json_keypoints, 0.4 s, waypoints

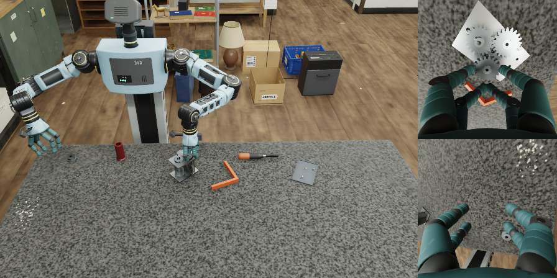R 503 -310 206, 23 28 -93, -12 -94 -32, 59, tips 19 -38 131, 19 38 131, -19 38 131, -19 -38 131. L 462 285 123, 2 3 -100, -99 16 -1, 36, tips 19 25 130, 19 -27 131, -19 -6 130, -19 4 130. Base. Camera 1596 346 1146, -77 1 -63, 2 100 0
{"right": {"points": [475.4, -343.5, 317.6, 508.4, -272.3, 218.5, 498.6, -346.8, 193.4], "thumb": [18.6, -37.7, 131.1], "index": [18.6, 37.7, 131.2], "middle": [-18.6, 37.6, 130.9], "ring": [-18.6, -37.6, 130.8]}, "left": {"points": [460.6, 281.5, 243.4, 434.7, 289.4, 123.2, 490.1, 280.6, 123.8], "thumb": [18.7, 25.5, 129.8], "index": [18.6, -26.8, 130.6], "middle": [-18.6, -5.5, 130.3], "ring": [-18.6, 3.9, 130.5]}, "base": [0.0, 0.0, 0.000]}

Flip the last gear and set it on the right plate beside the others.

{"right": {"points": [475.4, -343.6, 317.6, 508.3, -272.4, 218.6, 498.5, -346.9, 193.4], "thumb": [18.6, -37.5, 131.1], "index": [18.6, 38.0, 131.2], "middle": [-18.6, 38.5, 130.9], "ring": [-18.6, -37.5, 130.8]}, "left": {"points": [460.7, 284.1, 242.9, 442.0, 290.9, 122.8, 482.9, 284.3, 123.2], "thumb": [18.3, 1.6, 121.3], "index": [23.6, 12.2, 110.6], "middle": [-18.6, 27.4, 106.3], "ring": [-18.6, -29.9, 104.6]}, "base": [0.0, -0.2, 0.000]}
